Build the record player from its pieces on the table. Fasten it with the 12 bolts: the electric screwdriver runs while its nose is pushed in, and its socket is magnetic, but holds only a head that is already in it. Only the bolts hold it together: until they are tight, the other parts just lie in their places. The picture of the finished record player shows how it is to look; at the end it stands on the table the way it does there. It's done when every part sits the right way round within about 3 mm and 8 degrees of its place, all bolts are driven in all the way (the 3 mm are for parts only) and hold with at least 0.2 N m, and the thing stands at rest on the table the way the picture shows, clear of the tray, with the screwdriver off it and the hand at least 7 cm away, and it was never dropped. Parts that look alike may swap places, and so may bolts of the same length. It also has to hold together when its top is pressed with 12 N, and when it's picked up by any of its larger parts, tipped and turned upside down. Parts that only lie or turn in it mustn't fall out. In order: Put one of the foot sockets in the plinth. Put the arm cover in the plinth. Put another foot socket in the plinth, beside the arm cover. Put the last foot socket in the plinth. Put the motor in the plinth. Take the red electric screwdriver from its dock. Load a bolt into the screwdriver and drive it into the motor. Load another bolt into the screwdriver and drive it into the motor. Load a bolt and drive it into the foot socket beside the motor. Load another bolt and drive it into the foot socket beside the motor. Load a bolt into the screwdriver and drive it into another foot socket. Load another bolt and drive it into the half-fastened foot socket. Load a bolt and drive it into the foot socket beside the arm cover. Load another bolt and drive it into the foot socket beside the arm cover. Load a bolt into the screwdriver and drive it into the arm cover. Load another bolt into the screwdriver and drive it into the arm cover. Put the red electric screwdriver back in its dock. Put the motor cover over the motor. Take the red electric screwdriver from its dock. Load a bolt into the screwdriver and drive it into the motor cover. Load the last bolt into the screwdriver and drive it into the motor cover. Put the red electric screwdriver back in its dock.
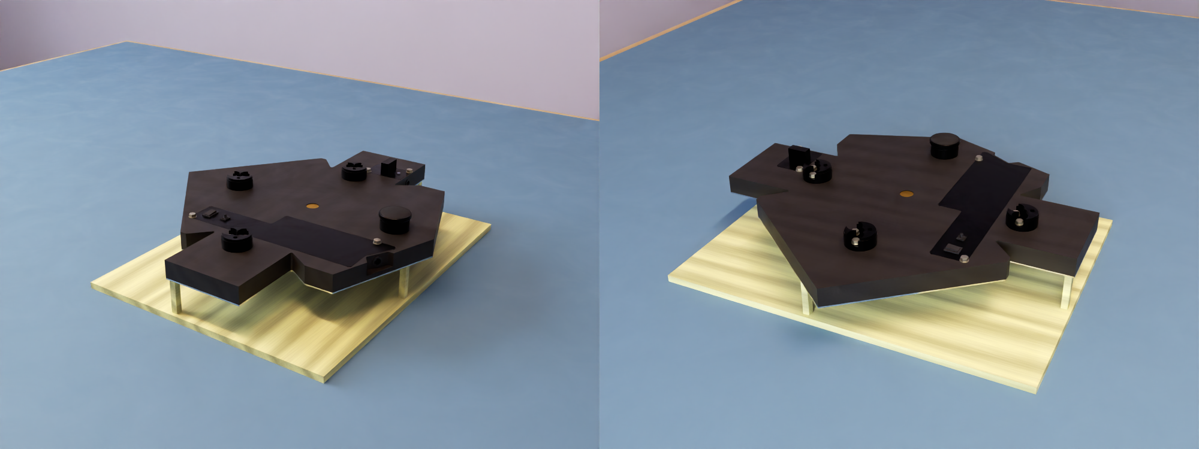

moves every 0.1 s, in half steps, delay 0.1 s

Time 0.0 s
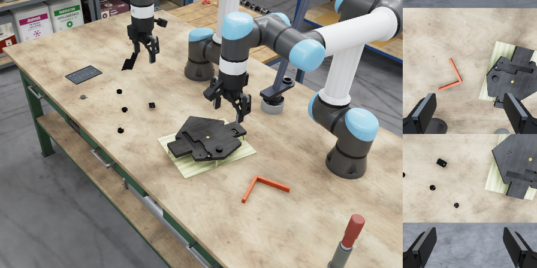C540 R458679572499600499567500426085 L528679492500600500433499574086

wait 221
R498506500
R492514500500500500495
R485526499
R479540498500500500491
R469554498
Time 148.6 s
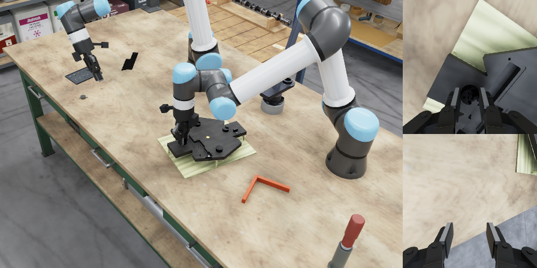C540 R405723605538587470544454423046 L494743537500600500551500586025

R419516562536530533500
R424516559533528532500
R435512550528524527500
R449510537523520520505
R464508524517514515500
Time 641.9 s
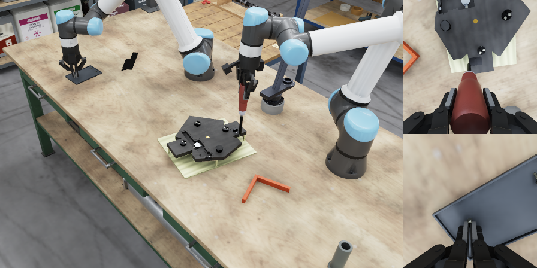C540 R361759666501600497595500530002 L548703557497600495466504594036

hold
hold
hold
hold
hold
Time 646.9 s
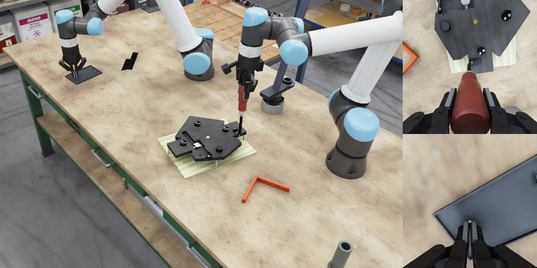C540 R361759666501600497595500530002 L547703557497600495466504594036

hold
hold
hold
hold
hold
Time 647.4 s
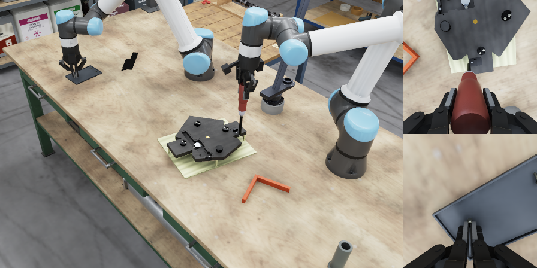C540 R361759666501600497595500530002 L547703557497600495466504594036

hold
hold
hold
hold
hold
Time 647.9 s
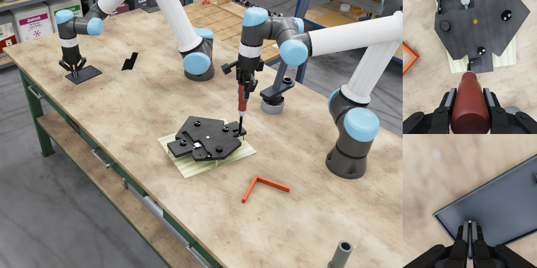C540 R361759666501600497595500530002 L547703557497600495466503594036

hold
hold
hold
hold
hold
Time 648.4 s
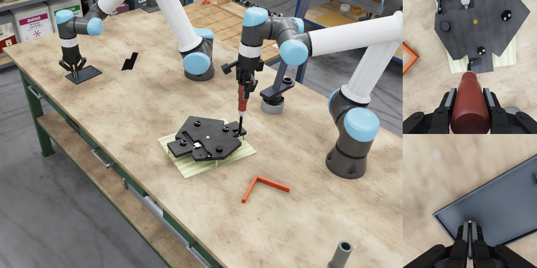C540 R361759666501600497595500530002 L547703557497600495466503594036

hold
hold
L501506504
L501502504
L500500502
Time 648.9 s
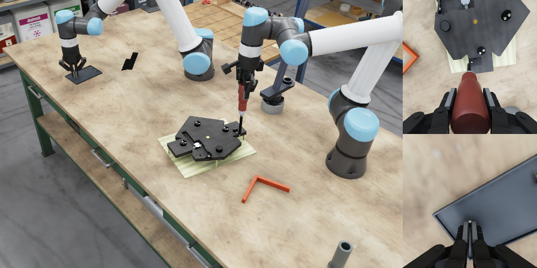C540 R361759666501600497595500530002 L547703557497600495466503594036

L500498502
L499498504
L499498504
hold
L498498502
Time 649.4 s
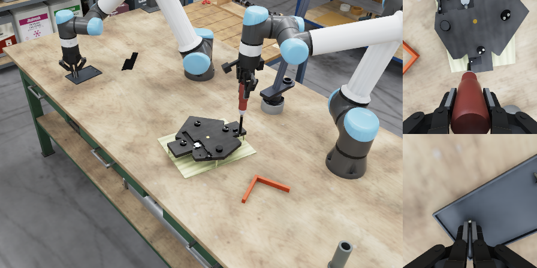C540 R361759666501600497595500530002 L548702557497600496466503594036

hold
hold
hold
hold
hold
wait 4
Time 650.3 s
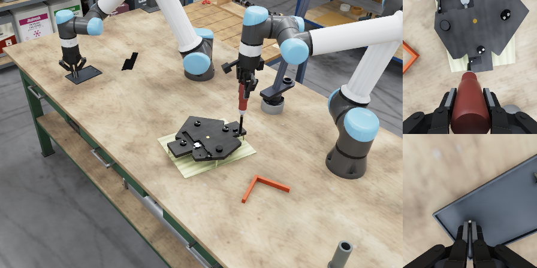C540 R361759666501600497595500530002 L548702557498600496466503594036

hold
hold
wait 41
L498498502
L500498500
L500498498
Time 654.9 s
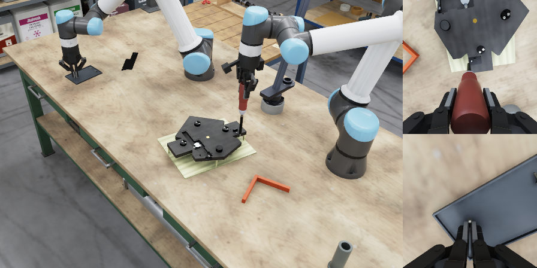C540 R361759666501600497595500530002 L548702557498600496466503594036

L501498496
L503498495
L505496493
L503496493
L503496493
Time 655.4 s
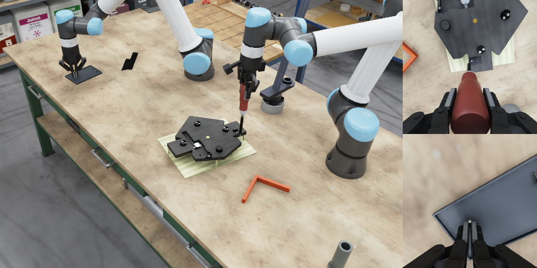C540 R361759666501600497595500530002 L548702555496600499466500594036

L503496495
L502492498
L500490498
L500486500
L500484500
